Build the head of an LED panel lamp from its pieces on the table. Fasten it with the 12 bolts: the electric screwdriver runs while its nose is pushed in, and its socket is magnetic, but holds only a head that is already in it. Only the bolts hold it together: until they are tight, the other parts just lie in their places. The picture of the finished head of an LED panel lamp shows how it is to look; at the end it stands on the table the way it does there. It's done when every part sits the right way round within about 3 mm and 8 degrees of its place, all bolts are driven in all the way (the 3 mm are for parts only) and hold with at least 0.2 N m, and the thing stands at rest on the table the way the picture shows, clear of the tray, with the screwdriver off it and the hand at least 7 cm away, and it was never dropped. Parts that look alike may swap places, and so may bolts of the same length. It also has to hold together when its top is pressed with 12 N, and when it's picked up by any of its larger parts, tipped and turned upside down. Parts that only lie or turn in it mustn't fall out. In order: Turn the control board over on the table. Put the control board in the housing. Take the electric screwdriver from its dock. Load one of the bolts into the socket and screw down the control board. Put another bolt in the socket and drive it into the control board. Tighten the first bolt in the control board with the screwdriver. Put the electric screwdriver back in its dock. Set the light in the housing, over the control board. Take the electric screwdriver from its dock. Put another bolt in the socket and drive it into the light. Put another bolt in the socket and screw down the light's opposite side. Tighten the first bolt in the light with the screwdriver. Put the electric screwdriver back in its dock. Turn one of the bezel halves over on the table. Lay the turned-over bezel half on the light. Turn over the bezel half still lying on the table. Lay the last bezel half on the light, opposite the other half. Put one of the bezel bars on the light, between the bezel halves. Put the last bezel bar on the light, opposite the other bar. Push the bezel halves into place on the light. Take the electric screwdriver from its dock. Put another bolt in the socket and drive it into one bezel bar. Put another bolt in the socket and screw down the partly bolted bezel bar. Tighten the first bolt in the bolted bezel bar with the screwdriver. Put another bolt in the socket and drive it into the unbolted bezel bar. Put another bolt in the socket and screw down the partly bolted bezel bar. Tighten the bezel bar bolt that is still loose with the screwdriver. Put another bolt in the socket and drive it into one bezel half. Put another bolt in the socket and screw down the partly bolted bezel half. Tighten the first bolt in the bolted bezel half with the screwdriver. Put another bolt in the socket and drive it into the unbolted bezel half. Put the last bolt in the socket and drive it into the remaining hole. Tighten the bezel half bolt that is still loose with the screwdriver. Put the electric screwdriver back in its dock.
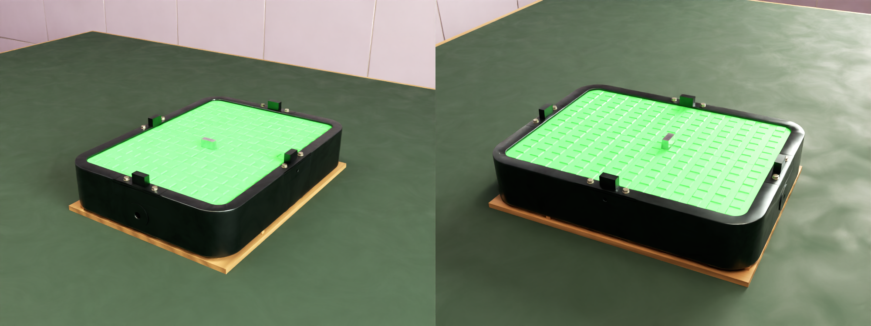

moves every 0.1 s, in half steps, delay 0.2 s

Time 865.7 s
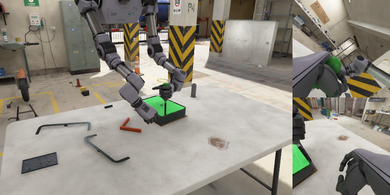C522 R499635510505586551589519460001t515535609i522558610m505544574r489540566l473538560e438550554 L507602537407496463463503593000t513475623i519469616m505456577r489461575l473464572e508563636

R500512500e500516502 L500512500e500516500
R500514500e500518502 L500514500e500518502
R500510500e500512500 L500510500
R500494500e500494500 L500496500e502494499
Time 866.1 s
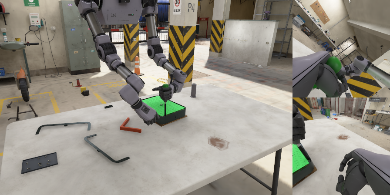C522 R499638510504586551589519460001t515535609i522558610m505544574r489540566l473538560e438552554 L507603537407496464463503593000t513475623i519469616m505456577r489461575l473464572e507565636

hold
hold
hold
hold
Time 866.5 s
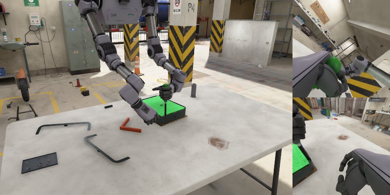C522 R499637510505586551589519460001t515535609i522558610m505544574r489540566l473538560e438552554 L507603537407496464463503593000t513475623i519469616m505456577r489461575l473464572e508564635

hold
hold
hold
hold
L500500500
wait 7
R500498500 L500496500
R500492500e500492500 L500490500e500492500
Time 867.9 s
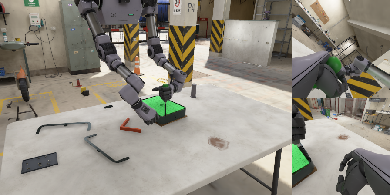C522 R499637510505586551589519460001t515535609i522558610m505544574r489540566l473538560e438552554 L507603537407496463463503593000t513475623i519469616m505456577r489461575l473464572e508564635

R500490500 L500488500
R500492498
hold
R500500500
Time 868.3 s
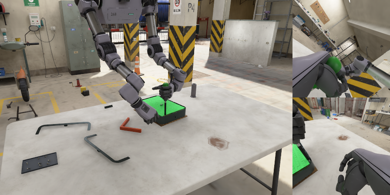C522 R499635510505586551589519460001t515535609i522558610m505544574r489540566l473538560e438551554 L507602537407496463463503593000t513475623i519469616m505456577r489461575l473464572e507563636

hold
hold
hold
hold
hold
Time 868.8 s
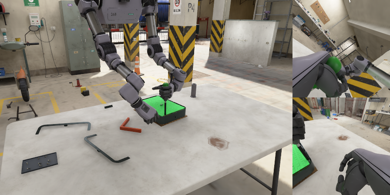C522 R499635510505586551589519460001t515535609i522558610m505544574r489540566l473538560e438551554 L507602537407496463463503593000t513475623i519469616m505456577r489461575l473464572e507563636

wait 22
B501499501
hold
hold
hold
hold
hold
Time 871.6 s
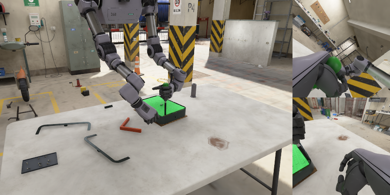C522 R499635510504586551590519460001t515535609i522558610m505544574r489540566l473538560e438551554 L507602537407496463463503593000t513475623i519469616m505456577r489461575l473464572e507563636

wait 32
R500502500 L500502500
R500508500e500508500 L500506500e500508500
R500512500e500514500 L500512500e500514500
R500514500e500518502 L500514500e500518502
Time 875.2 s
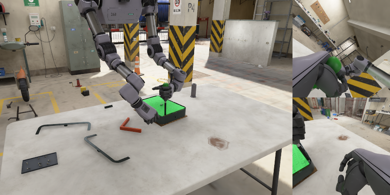C522 R499636510504586551590519460001t515535609i522558610m505544574r489540566l473538560e438551554 L507602537407495463463503593000t513475623i519469616m505456577r489461575l473464572e507564635

R500512500 L500510500
R500496500e500494500 L500498502e500494498
hold
L500494498
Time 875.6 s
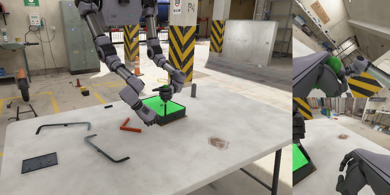C522 R499638510504586551590519460001t515535609i522558610m505544574r489540566l473538560e438553554 L507604537407496463463503593000t513475623i519469616m505456577r489461575l473463572e507565636

hold
hold
hold
hold
hold
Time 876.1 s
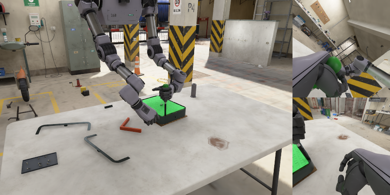C522 R499637510504586551590519460001t515535609i522558610m505544574r489540566l473538560e438552554 L507603537407496463463503593000t513475623i519469616m505456577r489461575l473464572e507565635

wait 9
R500498500 L500498500
R500494500e500496502 L500494500
R500490500e500490500 L500488500e500490500
R500490500
hold
R500500500 L500500500
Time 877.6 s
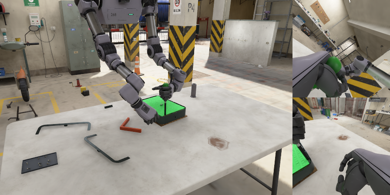C522 R499635510505586551590519460001t515535609i522558610m505544574r489540566l473538560e438551554 L507601537407496463463503593000t513475623i519469616m505456577r489461575l473464572e507563636

L500498500
hold
hold
hold
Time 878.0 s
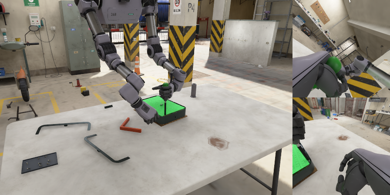C522 R499635510504586551590519460001t515535609i522558610m505544574r489540566l473538560e438551554 L507601537407496463463503593000t513475623i519469616m505456577r489461575l473464572e507564636

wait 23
B501499502
B501498503
hold
hold
hold
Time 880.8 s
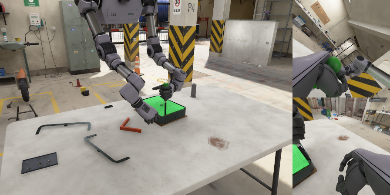C522 R499635510504586551590519460001t515535609i522558610m505544574r489540566l473538560e438551553 L507601536407496463463503593000t513475623i519469616m505456577r489461575l473464572e507564636

hold
hold
hold
hold
hold
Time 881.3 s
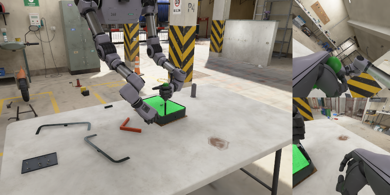C522 R499635510504586551590519460001t515535609i522558610m505544574r489540566l473538560e438551553 L507601537407496463463503593000t513475623i519469616m505456577r489461575l473464572e507564636

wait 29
R500502500 L500502500
R500506500e500508500 L500506500e500508500
R500512500e500514500 L500510500e500514500
R500514500e500516500 L500512500e500516502
R500512500e500514500 L500512500e500514500
R500496500e500498500 L500498500e500498500
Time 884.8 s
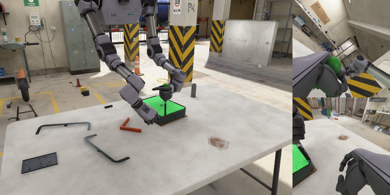C522 R499637510504586551590519460001t515535609i522558610m505544574r489540566l473538560e438553553 L507603537407495463463503593000t513475623i519469616m505456577r489461575l473464572e507566636

hold
hold
hold
hold
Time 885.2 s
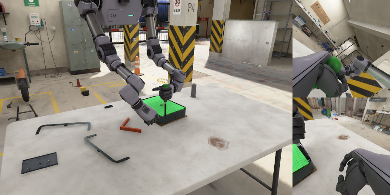C522 R499637510504586551590519460001t515535609i522558610m505544574r489540566l473538560e438552553 L507603537407496463463503593000t513475623i519469616m505456577r489461575l473464572e507565636

hold
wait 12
R500496500 L500496500
R500488500e500488500 L500488500e500488500
R500484500e501478496 L500482500e500480498
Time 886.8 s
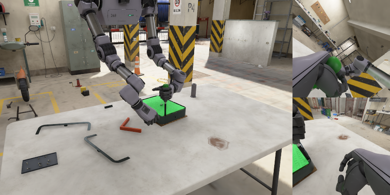C522 R499637510504586551590519460001t515535609i522558610m505544574r489540566l473538560e438553554 L507603537407496463463503593000t513475623i519469616m505456577r489461575l473464572e507565636

R502486499 L500484498
R500496498
L500500502
hold
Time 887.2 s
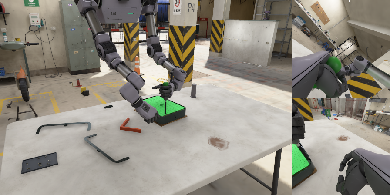C522 R499634510504586551590519460001t515535609i522558610m505544574r489540566l473538560e438550553 L507600537407496463463503593000t513475623i519469616m505456577r489461575l473464572e506563636

hold
hold
hold
hold
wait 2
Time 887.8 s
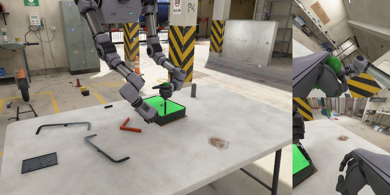C522 R499634510504586551590519460001t515535609i522558610m505544574r489540566l473538560e438550553 L507600537407496463463503593000t513475623i519469616m505456577r489461575l473464572e506563636

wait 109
Li499517486
hold
hold
Li499518485
hold
Lm500501497
hold
hold
Lm500501496
hold
hold
hold
hold
hold
hold
hold
hold
hold
hold
hold
hold
hold
hold
hold
hold
hold
hold
hold
hold
hold
hold
hold
hold
hold
hold
hold
hold
hold
hold
hold
hold
hold
hold
hold
hold
hold
hold
hold
hold
hold
hold
hold
hold
hold
hold
hold
hold
hold
hold
hold
hold
hold
hold
hold
hold
hold
hold
hold
hold
hold
hold
hold
hold
hold
hold
hold
hold
hold
hold
hold
hold
hold
hold
R500504500 L500502498
R500508500e500508500 L500508498e503506497
R500510500e500512502 L500510500
R500506500
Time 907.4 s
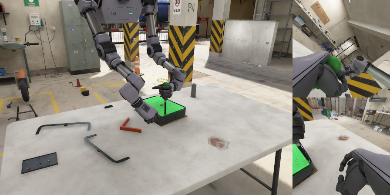C522 R499635510504586551590519460001t515535609i522558610m505544574r489540566l473538560e438550553 L507601537407495463463503593000t513475623i519469616m505456577r489461575l473464572e507563635

hold
hold
hold
hold
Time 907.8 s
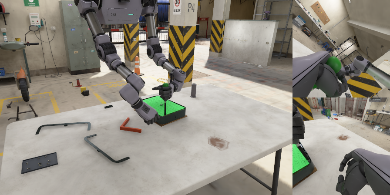C522 R499636510504586551590519460001t515535609i522558610m505544574r489540566l473538560e438551553 L507602537407496463463503593000t513475623i519469616m505456577r489461575l473464572e507564636

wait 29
B501499502
B502498505
B502498505
hold
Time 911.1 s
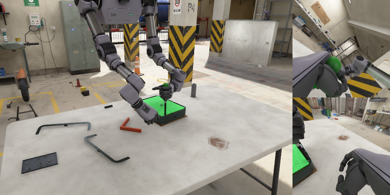C522 R500636510504586551590519461001t515535609i522558610m505544574r489540566l473538560e438551553 L508602537408496462462503592000t513475623i519469616m505456577r489461575l473464572e506564636

hold
hold
hold
hold
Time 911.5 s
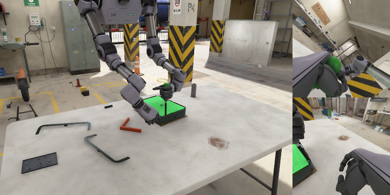C522 R500636510504586551590519461001t515535609i522558610m505544574r489540566l473538560e438551552 L508602537408496462462503592000t513475623i519469616m505456577r489461575l473464572e506564636

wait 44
B500499501
B500499502
hold
hold
hold
hold
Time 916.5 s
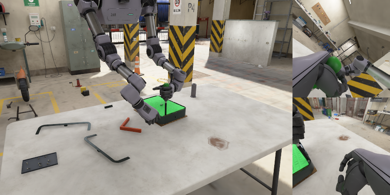C522 R500636510503586551590519462001t515535609i522558610m505544574r489540566l473538560e438551552 L508602537408496461461503592000t513475623i519469616m505456577r489461575l473464572e506564636

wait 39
R500502500 L500500500
R500506500e500506500 L500506500e500506500
R500512500e500514500 L500512500e500512500
R500514500e500518502 L500514500e500516500
R500512500e500514500 L500510500
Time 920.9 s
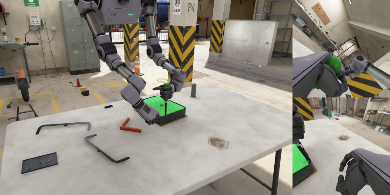C522 R500637510503586551590519462001t515535609i522558610m505544574r489540566l473538560e439552552 L508603537408496462461503592000t513475623i519469616m505456577r489461575l473464572e506565635

R500508498 L500506500
L500502498
hold
hold
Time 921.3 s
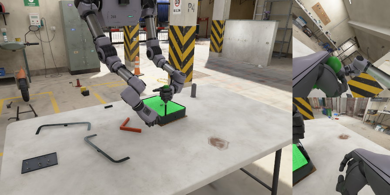C522 R500639510503586551590519462001t515535609i522558610m505544574r489540566l473538560e439554552 L508605537408496462461503592000t513475623i519469616m505456577r489461575l473464572e506567636

hold
hold
hold
hold
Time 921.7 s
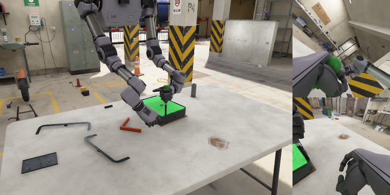C522 R500639510503586551590519462001t515535609i522558610m505544574r489540566l473538560e439554552 L508605536408496461461503592000t513475623i519469616m505456577r489461575l473464572e506567636

hold
hold
hold
hold
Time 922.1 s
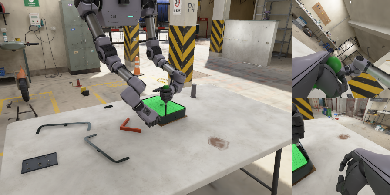C522 R500639510503586551590519462001t515535609i522558610m505544574r489540566l473538560e439554552 L508605536408496461461503592000t513475623i519469616m505456577r489461575l473464572e506567636

hold
hold
hold
hold
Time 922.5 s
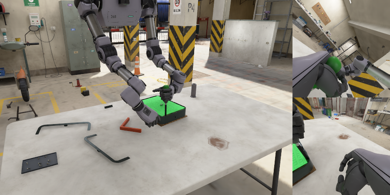C522 R500639510503586551590519462001t515535609i522558610m505544574r489540566l473538560e439554552 L508605536408496461461503592000t513475623i519469616m505456577r489461575l473464572e506567636

hold
hold
hold
hold
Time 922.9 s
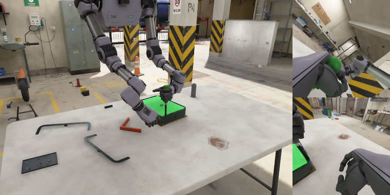C522 R500639510503586551590519462001t515535609i522558610m505544574r489540566l473538560e439554552 L508605536408496461461503592000t513475623i519469616m505456577r489461575l473464572e506567636

hold
hold
hold
hold
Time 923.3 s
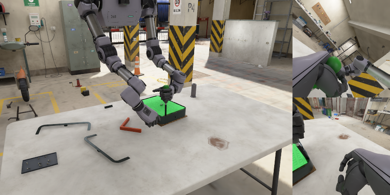C522 R500639510503586551590519462001t515535609i522558610m505544574r489540566l473538560e439554552 L508605536408496461461503592000t513475623i519469616m505456577r489461575l473464572e506567636

hold
hold
hold
hold
